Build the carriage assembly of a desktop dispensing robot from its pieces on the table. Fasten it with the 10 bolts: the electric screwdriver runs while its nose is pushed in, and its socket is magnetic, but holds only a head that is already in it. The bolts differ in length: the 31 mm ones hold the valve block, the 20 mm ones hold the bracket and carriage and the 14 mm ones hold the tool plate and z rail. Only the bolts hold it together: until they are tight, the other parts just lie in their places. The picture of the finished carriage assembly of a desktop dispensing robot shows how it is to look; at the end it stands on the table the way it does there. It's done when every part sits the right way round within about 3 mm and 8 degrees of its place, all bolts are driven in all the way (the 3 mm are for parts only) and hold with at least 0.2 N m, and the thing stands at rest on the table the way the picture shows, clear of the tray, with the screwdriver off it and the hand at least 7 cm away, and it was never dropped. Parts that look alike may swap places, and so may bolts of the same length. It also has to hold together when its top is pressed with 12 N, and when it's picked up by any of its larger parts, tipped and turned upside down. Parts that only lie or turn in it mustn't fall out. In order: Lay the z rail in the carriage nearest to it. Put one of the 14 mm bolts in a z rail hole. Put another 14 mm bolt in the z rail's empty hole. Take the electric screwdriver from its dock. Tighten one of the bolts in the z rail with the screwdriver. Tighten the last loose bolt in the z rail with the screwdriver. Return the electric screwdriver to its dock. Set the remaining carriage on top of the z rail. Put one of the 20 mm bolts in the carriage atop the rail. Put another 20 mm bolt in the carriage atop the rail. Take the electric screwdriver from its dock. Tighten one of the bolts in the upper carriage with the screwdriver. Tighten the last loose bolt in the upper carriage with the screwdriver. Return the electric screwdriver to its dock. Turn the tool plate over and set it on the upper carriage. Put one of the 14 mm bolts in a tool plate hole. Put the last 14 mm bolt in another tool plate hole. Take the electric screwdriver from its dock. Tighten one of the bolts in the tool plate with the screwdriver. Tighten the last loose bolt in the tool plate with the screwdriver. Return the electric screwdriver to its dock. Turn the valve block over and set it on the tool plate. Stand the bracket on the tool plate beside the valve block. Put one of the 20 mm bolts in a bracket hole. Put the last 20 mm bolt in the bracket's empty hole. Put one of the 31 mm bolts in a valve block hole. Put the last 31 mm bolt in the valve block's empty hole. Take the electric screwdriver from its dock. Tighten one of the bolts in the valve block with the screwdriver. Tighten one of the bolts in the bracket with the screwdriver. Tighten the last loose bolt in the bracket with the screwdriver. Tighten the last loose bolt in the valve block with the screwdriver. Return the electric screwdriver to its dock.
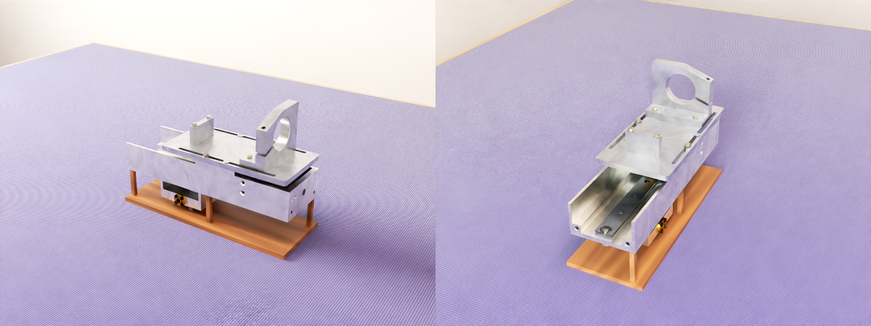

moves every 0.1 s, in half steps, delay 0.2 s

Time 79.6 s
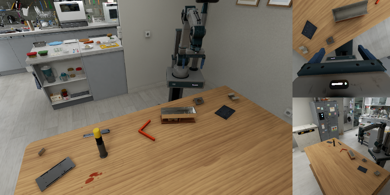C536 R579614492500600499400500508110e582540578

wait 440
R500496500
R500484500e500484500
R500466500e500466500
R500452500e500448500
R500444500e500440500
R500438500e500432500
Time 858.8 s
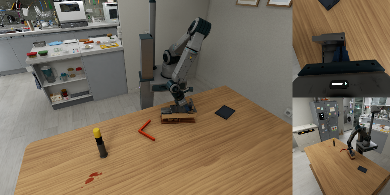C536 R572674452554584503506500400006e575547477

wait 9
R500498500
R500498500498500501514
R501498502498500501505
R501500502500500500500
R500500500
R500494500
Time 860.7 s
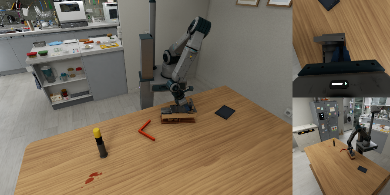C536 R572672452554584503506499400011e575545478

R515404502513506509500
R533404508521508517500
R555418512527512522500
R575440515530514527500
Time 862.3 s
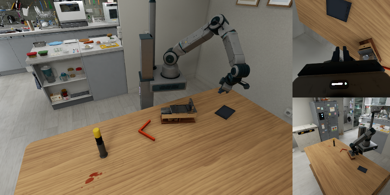C536 R625643463493587549447539424011e617551510

R547580514511514547500
R536590509508512545500
R525598508508512544500
R516604504507510540500e516626460
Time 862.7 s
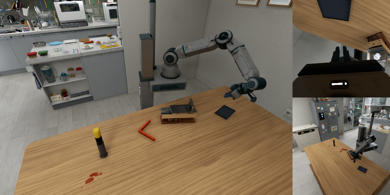C536 R638656467471575560429525434011e630574506

R506608500504508536500
R501604498501504529500
R497594497
R495572497501502504500
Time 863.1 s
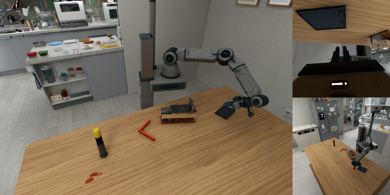C536 R642674468457563565421508440011e634600499

R496552499
R500532500
R502514501499500498500
R500502500
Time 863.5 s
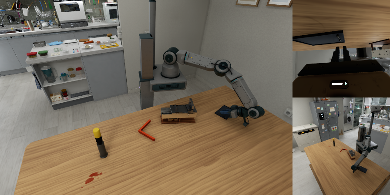C536 R641693468451557566419500441011e632616494

hold
hold
hold
R500500500
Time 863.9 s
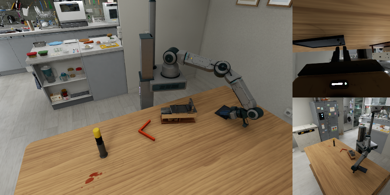C536 R641695468452557566419500441011e632617494

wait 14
R499506504500498500500
R497514511500496500500
R497514511
R498510507
R499506502500496500500
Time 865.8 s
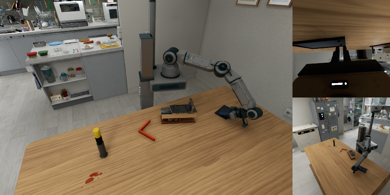C536 R641696469451557565420500440011e633618495

R499502504500492500500
R501500504500490500500
R501498504500490500500
R502500501500490500500
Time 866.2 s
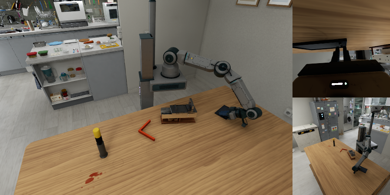C536 R641697470449557564422500437011e633618497

R502500501500490500500
R502502501500496500500
R502504499500502500500
R501504498
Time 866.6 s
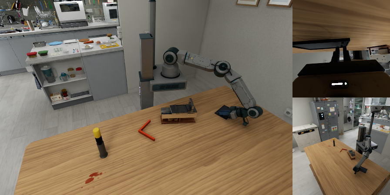C536 R641697470445558560426500432011e634619498

R500506500
hold
R500502500
hold
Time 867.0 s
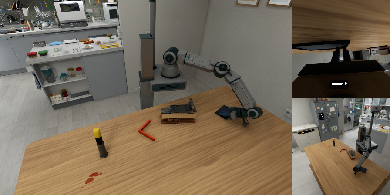C536 R642698470445557561426500433011e634620498

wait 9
R500500500
R500498500
R498498501
R496498501
R497500503
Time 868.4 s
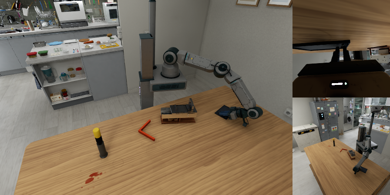C536 R642698470445557561426500433011e634620498

R499502502
hold
R500502500
hold
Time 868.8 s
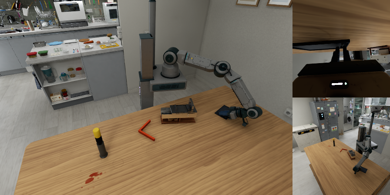C536 R641698470445558561426500433011e634619498

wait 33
R500502500500500500489
hold
hold
hold
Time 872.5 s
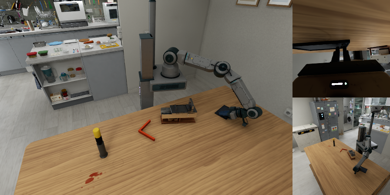C536 R641698470445557561426500433006e634620498

R500498500
R498488501499500498500
R495472503501498496500
R489454511506494490500
R484438517510488483500
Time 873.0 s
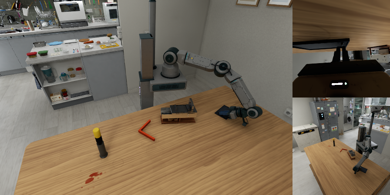C536 R641697470446558561426501433006e634619498

R480422518516482473500
R479410516518478466500e501388529
R475406513519474464500
R470408510521472461500
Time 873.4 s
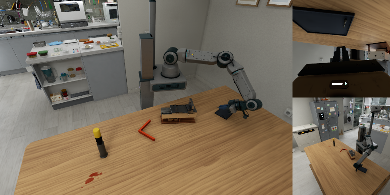C536 R637683474449561561434517427006e637604505

R461414510520470459500
R450422507520470459500
R438432506520468459500
R433442504520466457500e451402497
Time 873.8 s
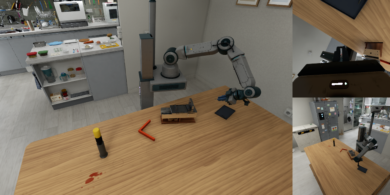C536 R630665476455567560458543420006e634581509

R428456503519464456500
R428468501519464456500
R427480497517464456500
R426488495515462455500
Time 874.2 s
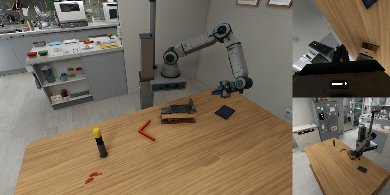C536 R616655477462571559493561421006e625561509

R422494494514460453500e450454484
R421498492514458453500
R423498492512458453500e464472489
R425496489510456454500
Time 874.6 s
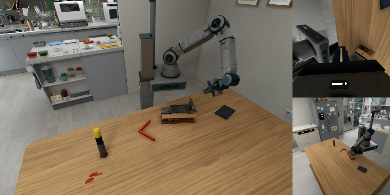C536 R600653476471576558535565432006e614549506

R423494492509456456500e466476490
R418494489507456457500e465478487
R421496484507456457500e471486483
R422498480507456457500e471492477
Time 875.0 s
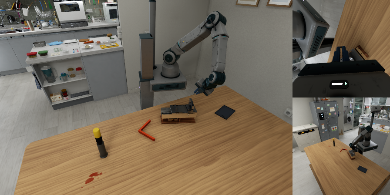C536 R585652474479580556572552453006e606543503

R420502474505456457500e475502469
R416506471502458460500e479510462
R413510468500460463500e481518453
R416516467501462467500
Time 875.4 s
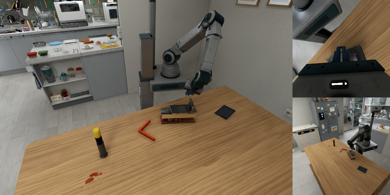C536 R568653469487584553594527480006e600542499

R428526463501470473500e468524442
R446534467499478482500e483536446
R470534479499488490500
R490530492499494496500
